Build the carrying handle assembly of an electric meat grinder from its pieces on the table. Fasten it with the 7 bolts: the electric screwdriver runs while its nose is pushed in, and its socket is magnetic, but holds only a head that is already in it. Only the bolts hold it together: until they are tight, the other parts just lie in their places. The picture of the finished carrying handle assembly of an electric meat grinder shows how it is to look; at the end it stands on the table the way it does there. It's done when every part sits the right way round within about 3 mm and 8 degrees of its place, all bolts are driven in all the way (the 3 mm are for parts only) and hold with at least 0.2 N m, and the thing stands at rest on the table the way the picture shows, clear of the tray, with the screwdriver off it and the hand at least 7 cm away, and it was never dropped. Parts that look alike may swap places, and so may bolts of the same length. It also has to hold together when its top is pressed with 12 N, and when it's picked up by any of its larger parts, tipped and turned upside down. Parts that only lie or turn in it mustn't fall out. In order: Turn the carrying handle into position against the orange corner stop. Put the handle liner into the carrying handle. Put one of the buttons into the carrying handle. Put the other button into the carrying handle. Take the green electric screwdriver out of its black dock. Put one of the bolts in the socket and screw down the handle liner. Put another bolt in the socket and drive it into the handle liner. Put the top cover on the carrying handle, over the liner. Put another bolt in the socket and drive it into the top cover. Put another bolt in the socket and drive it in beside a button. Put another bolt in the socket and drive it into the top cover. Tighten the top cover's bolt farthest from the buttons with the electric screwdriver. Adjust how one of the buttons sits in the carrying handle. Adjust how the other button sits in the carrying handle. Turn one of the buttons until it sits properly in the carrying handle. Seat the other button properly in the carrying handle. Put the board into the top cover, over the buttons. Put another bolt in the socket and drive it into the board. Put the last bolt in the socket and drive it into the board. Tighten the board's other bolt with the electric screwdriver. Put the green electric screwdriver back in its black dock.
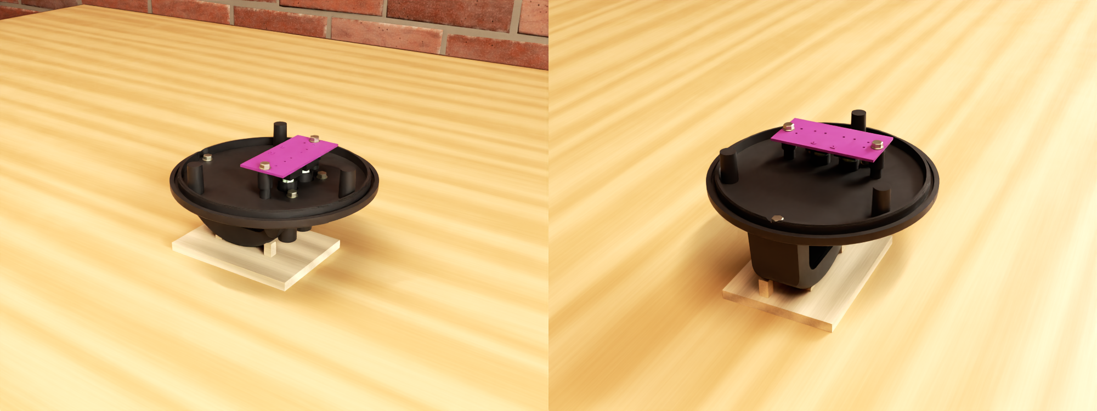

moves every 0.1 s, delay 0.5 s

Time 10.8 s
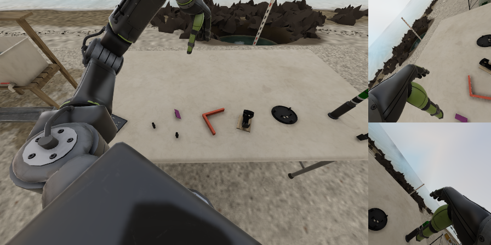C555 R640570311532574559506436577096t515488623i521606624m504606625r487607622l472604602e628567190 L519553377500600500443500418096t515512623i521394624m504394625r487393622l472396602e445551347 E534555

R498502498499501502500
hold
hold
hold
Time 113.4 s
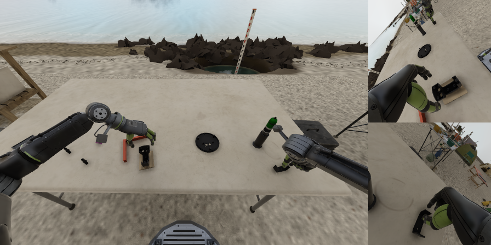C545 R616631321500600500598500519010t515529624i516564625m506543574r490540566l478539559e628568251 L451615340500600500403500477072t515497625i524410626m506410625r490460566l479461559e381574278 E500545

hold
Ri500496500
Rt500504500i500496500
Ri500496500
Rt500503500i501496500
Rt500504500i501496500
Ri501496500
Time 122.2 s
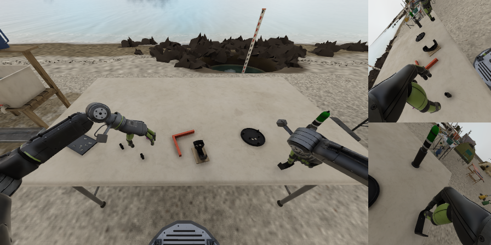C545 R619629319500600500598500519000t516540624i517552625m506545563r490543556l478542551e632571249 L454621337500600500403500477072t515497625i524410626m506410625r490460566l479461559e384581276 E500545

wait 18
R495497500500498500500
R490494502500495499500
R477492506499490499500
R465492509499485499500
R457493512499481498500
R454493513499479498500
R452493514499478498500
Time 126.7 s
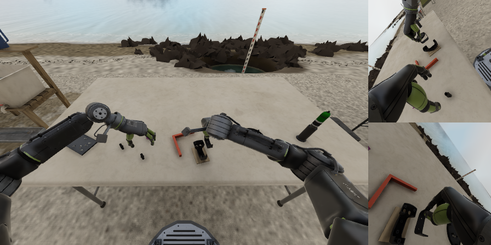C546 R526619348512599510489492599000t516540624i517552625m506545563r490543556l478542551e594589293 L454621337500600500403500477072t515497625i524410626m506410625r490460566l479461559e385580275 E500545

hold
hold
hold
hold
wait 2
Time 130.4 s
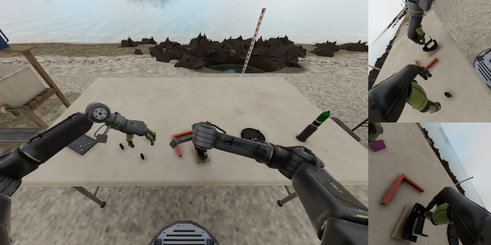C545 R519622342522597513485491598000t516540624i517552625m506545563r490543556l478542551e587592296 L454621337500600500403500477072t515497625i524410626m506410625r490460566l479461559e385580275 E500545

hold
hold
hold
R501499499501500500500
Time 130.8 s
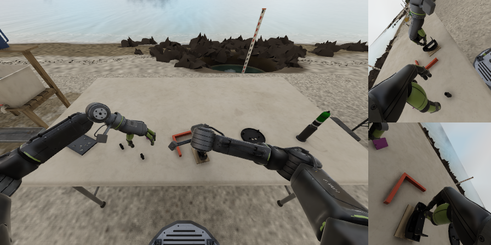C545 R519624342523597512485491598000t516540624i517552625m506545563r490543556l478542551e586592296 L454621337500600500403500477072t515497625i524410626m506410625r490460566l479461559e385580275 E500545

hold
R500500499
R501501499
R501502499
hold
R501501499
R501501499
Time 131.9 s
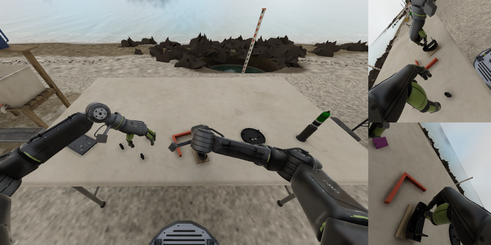C545 R519625342523597513485490598000t516540624i517552625m506545563r490543556l478542551e587593295 L454621337500600500403500477072t515497625i524410626m506410625r490460566l479461559e385580275 E500545

R501501500
hold
R501500499
hold
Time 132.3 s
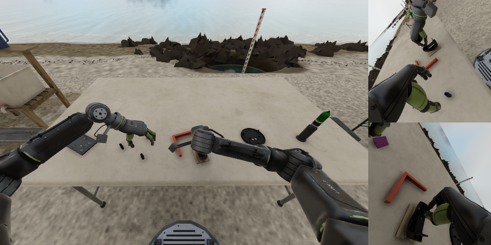C545 R519626342523597513485490598000t516540624i517552625m506545563r490543556l478542551e587593295 L454621337500600500403500477072t515497625i524410626m506410625r490460566l479461559e385580275 E500545

hold
hold
hold
hold
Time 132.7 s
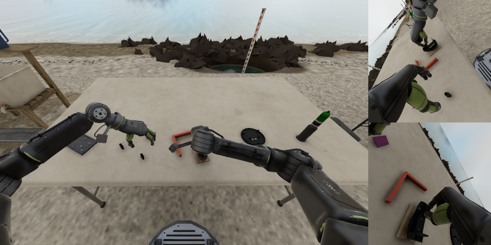C545 R519627342523597513485490598000t516540624i517552625m506545563r490543556l478542551e587594295 L454621337500600500403500477072t515497625i524410626m506410625r490460566l479461559e385580276 E500545

hold
R501499499
R500498499
hold
R499498499
R499498499
R499498499500500501500
R500498499499500503500
R502499499498500506500
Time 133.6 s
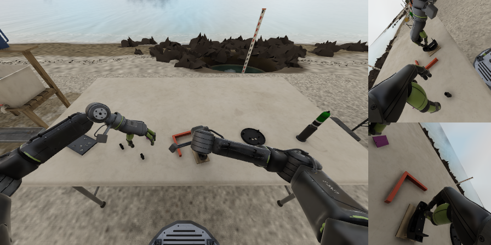C545 R519626342523597513485490598000t516540624i517552625m506545563r490543556l478542551e587594295 L454621337500600500403500477072t515497625i524410626m506410625r490460566l479461559e385580276 E500545

R504500500498500508500
R504500500498500508500
R503500500498500508500
R504500500498500508500e512498494
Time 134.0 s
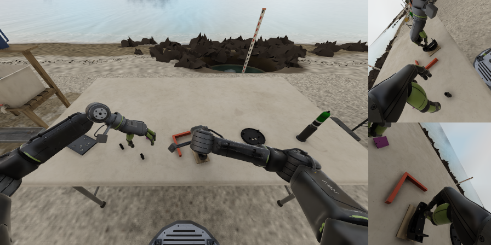C545 R518626342522597513485490598000t516540624i517552625m506545563r490543556l478542551e587594295 L454621337500600500403500477072t515497625i524410626m506410625r490460566l479461559e385580275 E500545

R504500500498500508500
R503500500499500507500
R502501499499500504500
R502501498
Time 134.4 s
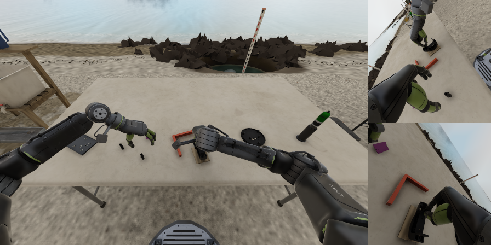C545 R519626342511599510486492599000t516540624i517552625m506545563r490543556l478542551e591595292 L454621337500600500403500477072t515497625i524410626m506410625r490460566l479461559e385580275 E500545

R501501499500500501500
R501501499
hold
hold
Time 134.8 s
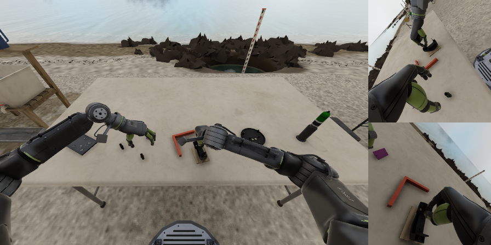C545 R520627342501600507487493599000t516540624i517552625m506545563r490543556l478542551e595594290 L454621337500600500403500477072t515497625i524410626m506410625r490460566l479461559e385580275 E500545

hold
hold
hold
R501500499
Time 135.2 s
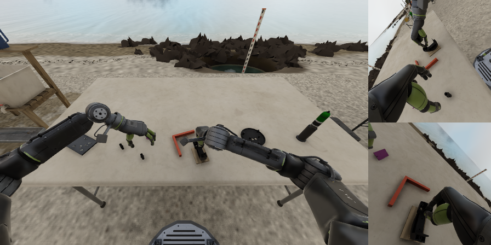C545 R520628342499600507487493599000t516540624i517552625m506545563r490543556l478542551e596595289 L454621337500600500403500477072t515497625i524410626m506410625r490460566l479461559e385580275 E500545

R501501499
R501503499
R502504499
R502504499
R501503499
R501502499
R501501499
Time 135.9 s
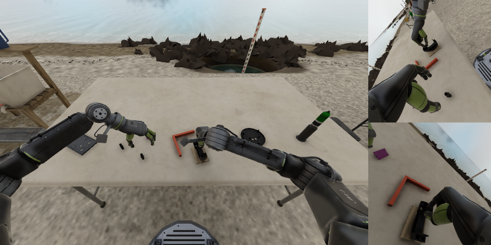C545 R520629342499600507487493599000t516540624i517552625m506545563r490543556l478542551e596595289 L454621337500600500403500477072t515497625i524410626m506410625r490460566l479461559e385580276 E500545

R501501499
R500501500
R501501500
R501501499
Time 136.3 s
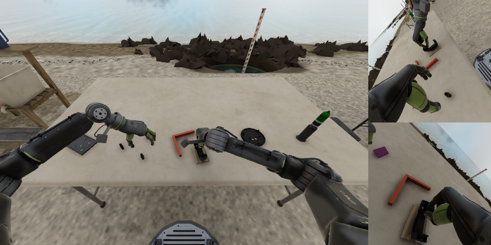C545 R520630342499600507487493599000t516540624i517552625m506545563r490543556l478542551e596596288 L454621337500600500403500477072t515497625i524410626m506410625r490460566l479461559e385580276 E500545

R501501499
R500501499
R500501499
R501502499
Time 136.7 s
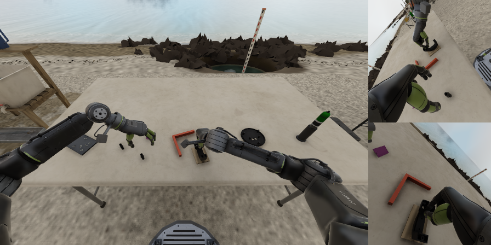C545 R520631342499600507487493599000t516540624i517552625m506545563r490543556l478542551e596596288 L454621337500600500403500477072t515497625i524410626m506410625r490460566l479461559e385580276 E500545

R501499499
hold
hold
hold
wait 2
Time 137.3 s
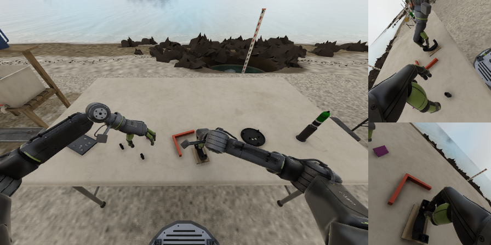C545 R521632342499600507487493599000t516540624i517552625m506545563r490543556l478542551e596596288 L454621337500600500403500477072t515497625i524410626m506410625r490460566l479461559e385581276 E500545

hold
Rt501506498i500494498
Rt500501500i500499500
Rt500498500i500502500
Rt500496500i500504500
Rt500494500i499507500m500500502r500499502l500499501
Rt500494500i499508500m500499505r500498504l501498503
Rt500497500i499508500m500497506r501497505l501498506
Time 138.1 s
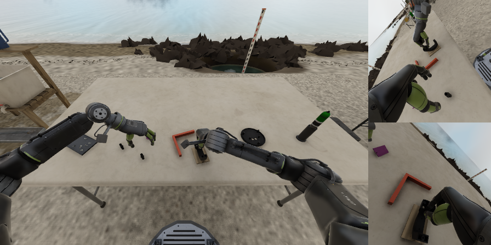C545 R520632342499600507487493599000t515540624i517553625m506545563r490543556l478542551e596596287 L454621337500600500403500477072t515497625i524410626m506410625r490460566l479461559e385580276 E500545

Rt500499500i499506500m500500505r500499506l500499503
Ri499501500m500501504l500500502
Rm500501504r500500504l500500502
Ri500498500m500500502r500500502
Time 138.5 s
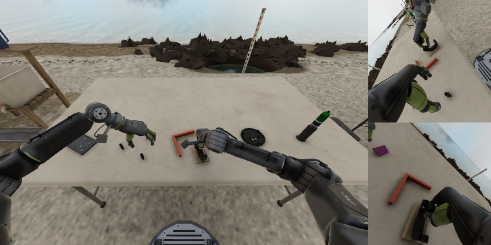C545 R520632342499600507487493599001t515535624i516557625m506545564r490542557l478542552e596596287 L454621337500600500403500477072t515497625i524410626m506410625r490460566l479461559e385580276 E500545

Rm500500502r500500502
Rm500500502l500500501
Rl500500501
hold
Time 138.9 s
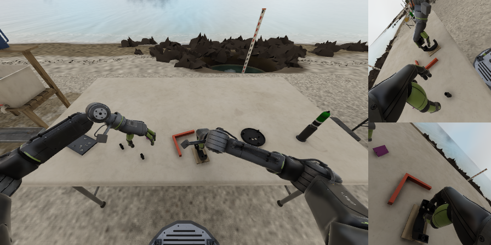C545 R521632342499600507487493599006t515533624i515563625m506544570r490541563l478540556e596596287 L454621337500600500403500477072t515497625i524410626m506410625r490460566l479461559e385580276 E500545

R500498499
R500496499
R500492499l501499501
R500488499
R500482499
R500476500
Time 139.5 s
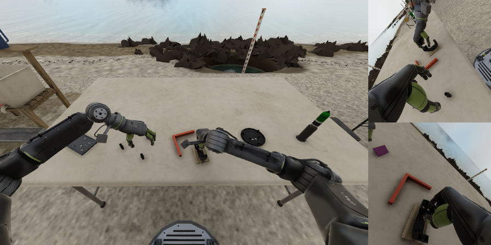C545 R520632342500600507487493599005t515533624i516562625m506544574r490541566l478540559e596596287 L454621337500600500403500477072t515497625i524410626m506410625r490460566l479461559e385580276 E500545

R500477499
R500482499
R501490499
hold
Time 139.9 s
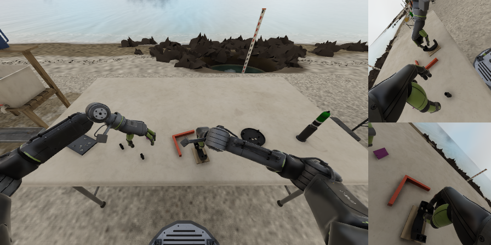C545 R520627342499600507487493599005t515533624i516562625m506544574r490541566l479539559e596595289 L454621337500600500403500477072t515497625i524410626m506410625r490460566l479461559e385580276 E500545

R501498499
hold
R500499499
hold
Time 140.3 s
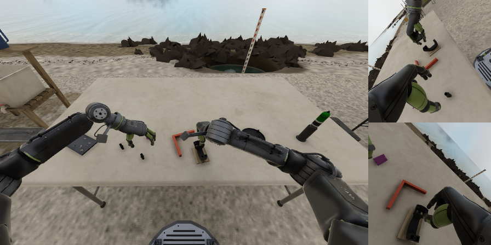C545 R520620342499600507487493599005t515533624i516562625m506544574r490541566l479539559e595592291 L454621337500600500403500477072t515497625i524410626m506410625r490460566l479461559e385580276 E500545

hold
hold
hold
hold
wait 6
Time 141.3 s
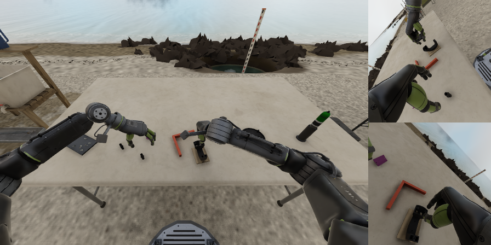C545 R520619342499600507487493599005t515533624i516562625m506544574r490541566l479539559e595592291 L454621337500600500403500477072t515497625i524410626m506410625r490460566l479461559e385580276 E500545

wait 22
R503497500501500500500
R508494503502499500500
R516488506504499501500
R525483510506498501500
R532478512508498501500
R536474512509498502500e532482482
R537474512509497502500
R536473514509497502500
R535474514509497502500
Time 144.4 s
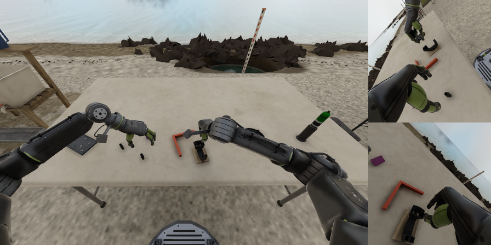C545 R525616344499599511486489598005t515533624i516562625m506544574r490541566l479539559e601590288 L454621337500600500403500477072t515497625i524410626m506410625r490460566l479461559e385580275 E500545

R535475514510498502500
R536476514510498502500
R536476514509497502500
R536476514509497502500
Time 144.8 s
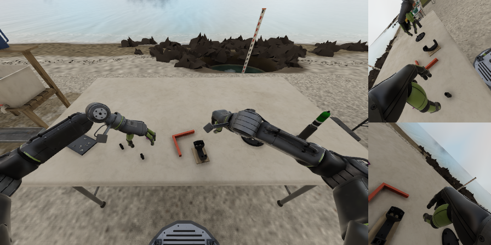C545 R540606351496597524482476595005t515533624i516562625m506544574r490541566l479539559e614582280 L454621337500600500403500477072t515497625i524410626m506410625r490460566l479461559e384580275 E500545

R534477513509498503500
R528481511507498502500
R519486507505499501500
R510491504503500501500
